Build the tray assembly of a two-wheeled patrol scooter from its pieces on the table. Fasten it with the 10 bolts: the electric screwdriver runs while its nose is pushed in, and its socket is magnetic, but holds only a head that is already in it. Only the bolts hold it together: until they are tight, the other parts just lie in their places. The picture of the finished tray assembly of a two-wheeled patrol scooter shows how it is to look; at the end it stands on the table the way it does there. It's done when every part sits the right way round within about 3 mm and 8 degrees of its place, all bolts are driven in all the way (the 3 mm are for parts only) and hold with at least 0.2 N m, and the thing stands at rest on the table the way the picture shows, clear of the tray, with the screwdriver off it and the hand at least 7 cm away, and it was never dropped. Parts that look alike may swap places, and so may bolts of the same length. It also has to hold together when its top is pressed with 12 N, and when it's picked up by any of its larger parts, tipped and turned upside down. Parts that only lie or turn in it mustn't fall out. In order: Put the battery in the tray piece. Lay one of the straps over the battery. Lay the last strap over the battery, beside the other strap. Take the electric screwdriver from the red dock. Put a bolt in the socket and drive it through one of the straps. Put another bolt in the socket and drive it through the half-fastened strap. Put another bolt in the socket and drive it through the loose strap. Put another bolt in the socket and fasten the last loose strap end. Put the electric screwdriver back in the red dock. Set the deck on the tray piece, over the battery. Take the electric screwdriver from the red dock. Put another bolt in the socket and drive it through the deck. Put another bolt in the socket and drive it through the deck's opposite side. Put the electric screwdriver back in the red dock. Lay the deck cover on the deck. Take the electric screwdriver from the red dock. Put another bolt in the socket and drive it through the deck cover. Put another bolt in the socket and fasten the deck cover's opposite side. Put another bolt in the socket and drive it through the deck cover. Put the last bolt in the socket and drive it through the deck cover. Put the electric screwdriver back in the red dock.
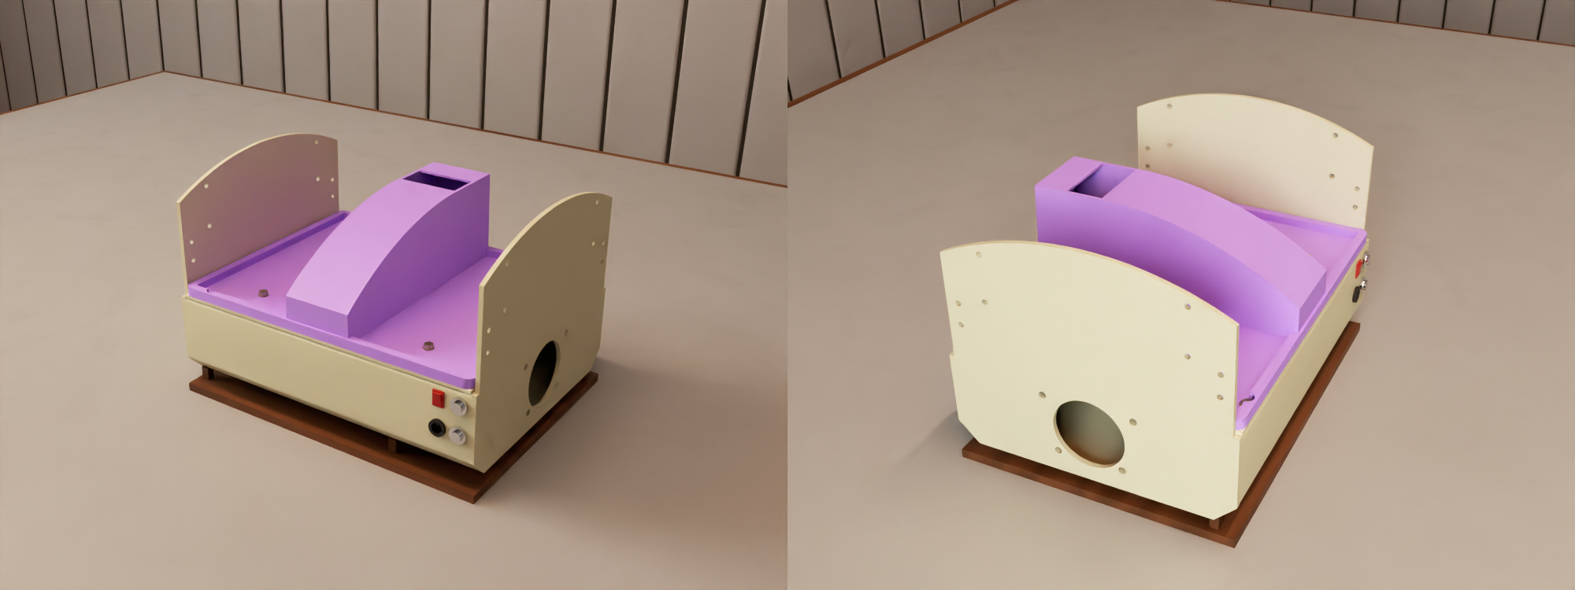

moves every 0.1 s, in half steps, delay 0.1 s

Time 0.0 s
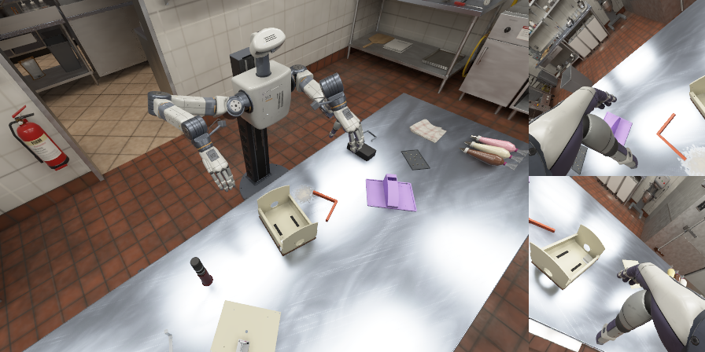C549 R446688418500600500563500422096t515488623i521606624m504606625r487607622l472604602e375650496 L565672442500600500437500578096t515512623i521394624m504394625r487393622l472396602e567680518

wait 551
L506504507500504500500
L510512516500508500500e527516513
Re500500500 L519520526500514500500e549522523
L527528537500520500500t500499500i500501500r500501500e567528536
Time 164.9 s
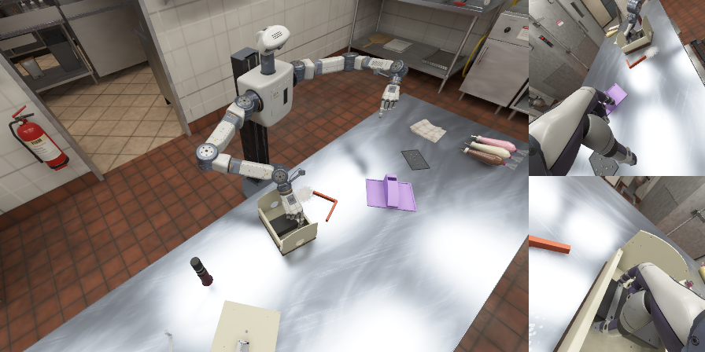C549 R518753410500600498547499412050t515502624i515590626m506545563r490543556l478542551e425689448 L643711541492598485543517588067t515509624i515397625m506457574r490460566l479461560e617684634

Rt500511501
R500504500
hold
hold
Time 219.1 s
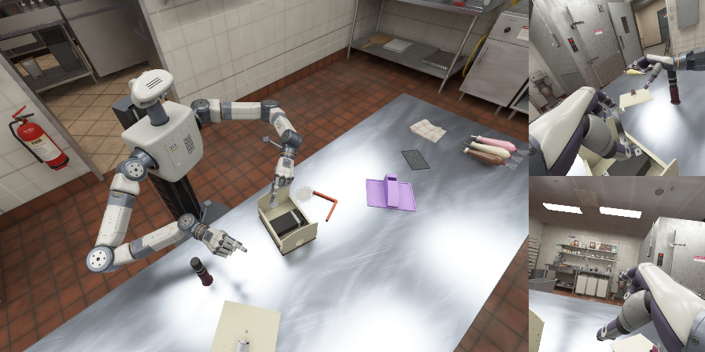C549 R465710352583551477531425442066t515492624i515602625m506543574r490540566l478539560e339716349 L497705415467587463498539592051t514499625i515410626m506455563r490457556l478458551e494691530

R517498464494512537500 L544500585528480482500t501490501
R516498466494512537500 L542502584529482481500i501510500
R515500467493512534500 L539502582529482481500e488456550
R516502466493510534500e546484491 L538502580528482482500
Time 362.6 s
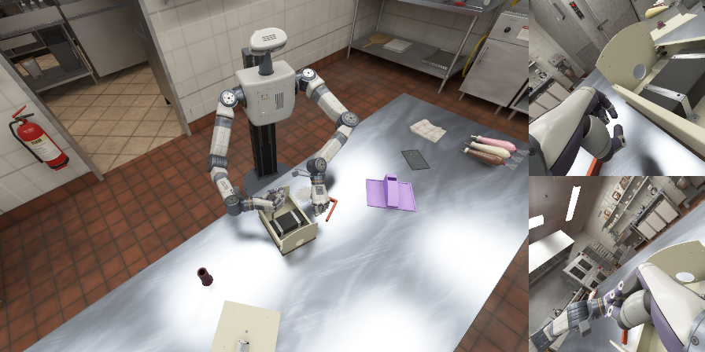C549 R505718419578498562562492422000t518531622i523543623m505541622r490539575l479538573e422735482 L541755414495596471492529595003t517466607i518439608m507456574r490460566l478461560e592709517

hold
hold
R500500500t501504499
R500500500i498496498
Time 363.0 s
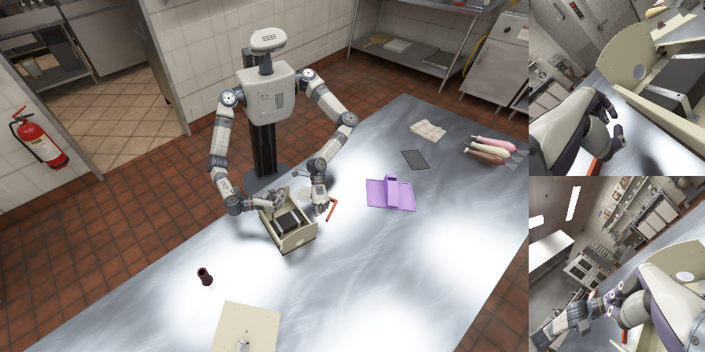C549 R505718419578498562562492422000t518531622i523543623m505541622r490539575l479538573e421736483 L541755414495596471492529595003t517466607i518439608m507456574r490460566l478461560e592709517

hold
Rt501504500
Ri499498499
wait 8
Ri500498499
hold
hold
hold
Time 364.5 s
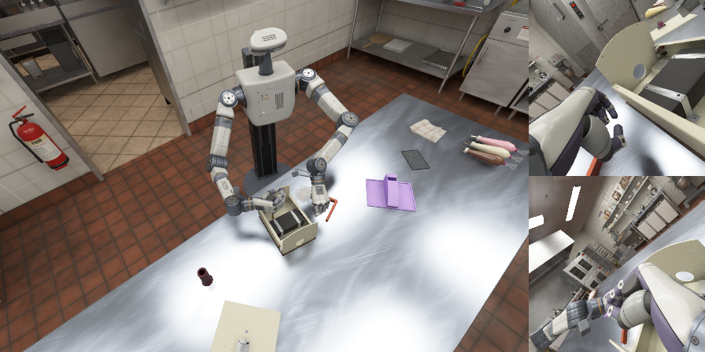C549 R505719419578498562562492422000t518531623i523543623m505541622r490539575l479538573e421736483 L541755414495596471492529595003t517466607i518439608m507456574r490460566l478461560e592709517

hold
hold
hold
hold
hold
hold
hold
hold
hold
hold
Rt501505499
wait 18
R499500502
hold
R499500502
R501500503
R501502503
hold
R500502500
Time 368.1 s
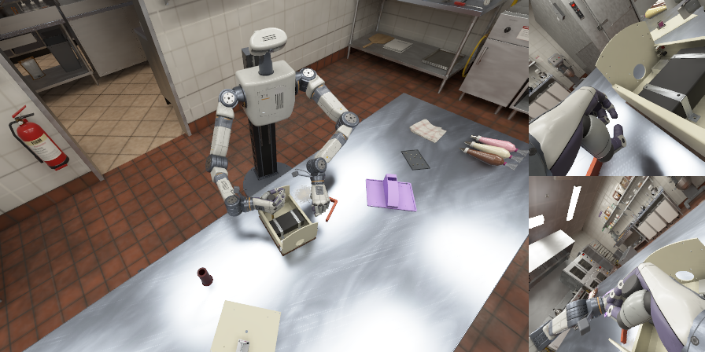C549 R505719419578498562562492422000t518531623i523543623m505541622r490539575l479538573e421736483 L541755414495596471492529595003t517466607i518439608m507456574r490460566l478461560e592709517

hold
hold
R499500502
hold
R500500500
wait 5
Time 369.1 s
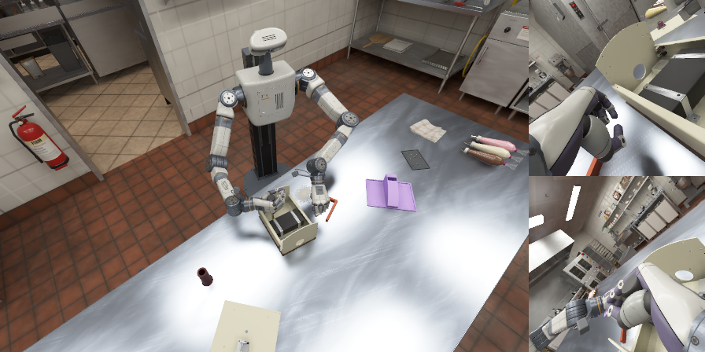C549 R505719419578498562562492422000t518531623i523543623m505541622r490539575l479538573e421736483 L541755414495596471492529595003t517466607i518439608m507456574r490460566l478461560e592709518

hold
hold
hold
hold
hold
hold
hold
hold
hold
hold
Rt501505499
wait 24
R500502500
R502504501
R502506501
R500510500i499498499
R501512498
R501512498
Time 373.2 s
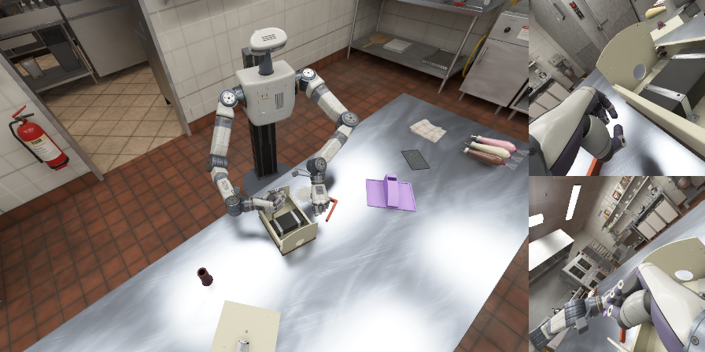C549 R505720419578499562562492422000t518531623i523543623m505541622r490539575l479538573e422736483 L541755414495596471492529595003t517466607i518439608m507456574r490460566l478461560e592709517

R500512500
R500512500
R500512500
R498512499
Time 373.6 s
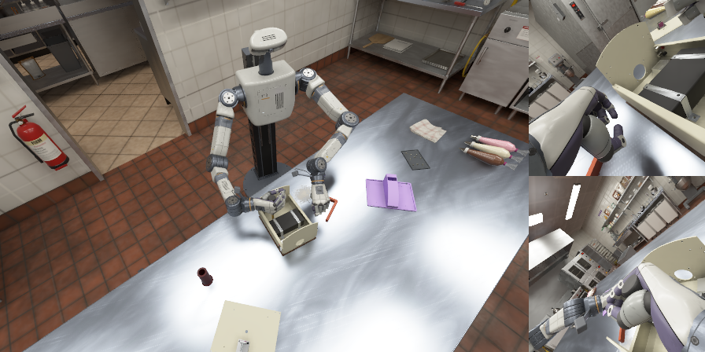C549 R505721419578499562562492422000t518531623i523543623m505541622r490539575l479538573e422736483 L541755414495596471492529595003t517466607i518439608m507456574r490460566l478461560e592709518

R498512499
hold
hold
hold
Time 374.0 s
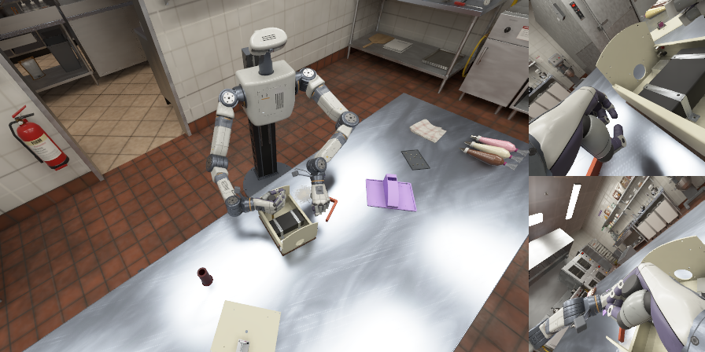C549 R505721420578500562562492422000t518531623i523543623m505541622r490539575l479538573e422736483 L541755414495596471492529595003t517466607i518439608m507456574r490460566l478461560e592709518

hold
R501510498t500505499
hold
Ri499498500
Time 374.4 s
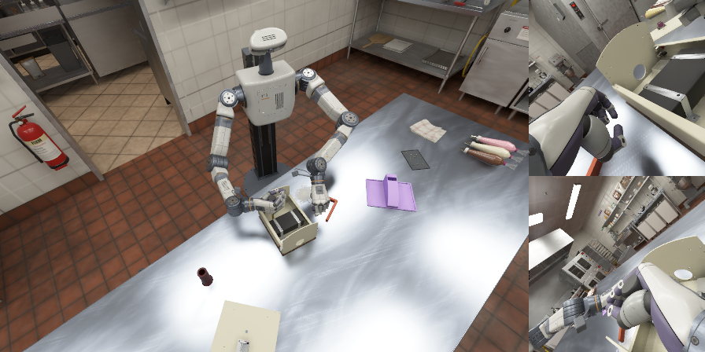C549 R505721420578499562562492422000t518531622i523543623m505541622r490539575l479538573e422736483 L541755414495596471492529595003t517466607i518439608m507456574r490460566l478461560e592709517

hold
R498510499
hold
hold
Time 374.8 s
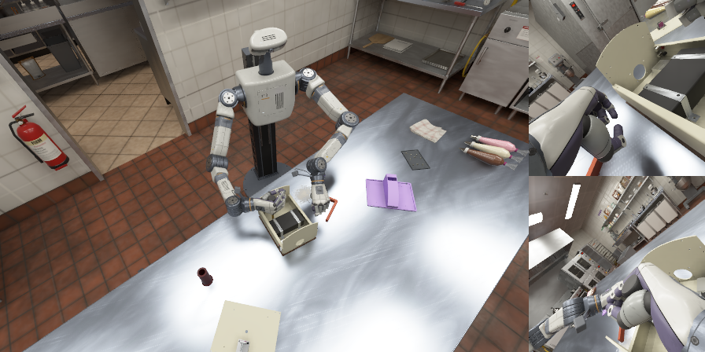C549 R505721420578500562562492422000t518532622i522544623m505541622r490539575l479538573e422736483 L541755414495596471492529595003t517466607i518439608m507456574r490460566l478461560e592709517

hold
hold
R500512500
hold
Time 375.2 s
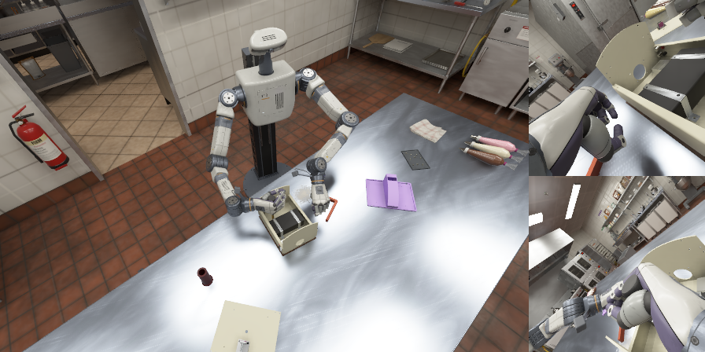C549 R505721420578500562562492422000t518532622i522544623m505541622r490539575l479538573e422737483 L541755414495596471492529595003t517466607i518439608m507456574r490460566l478461560e592709517

hold
R501510498
hold
hold
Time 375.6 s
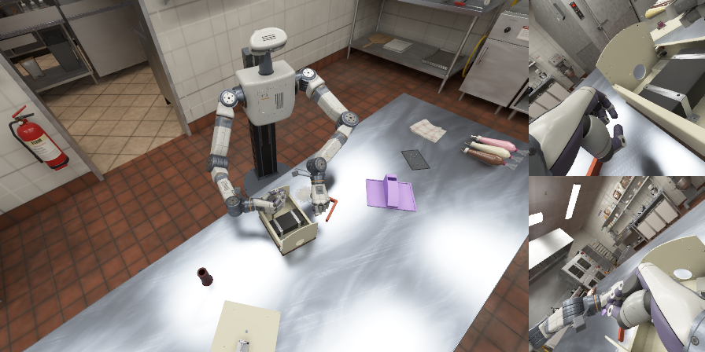C549 R505721420578500562562492422000t518532622i522544623m505541622r490539575l479538573e422737483 L541755414495596471492529595003t517466607i518439608m507456574r490460566l478461560e592709517

hold
hold
R498510499
hold
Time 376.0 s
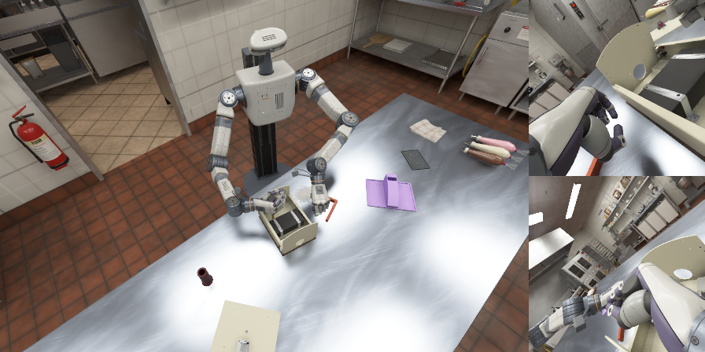C549 R505722420578500563562492422000t518532622i522544623m505541622r490539575l479537573e422736483 L541755414495596471492529595003t517466607i518439608m507456574r490460566l478461560e592709518

hold
hold
R500510500
hold
hold
hold
Rt500504499
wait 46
Ri499497499
R501508498
R499506497
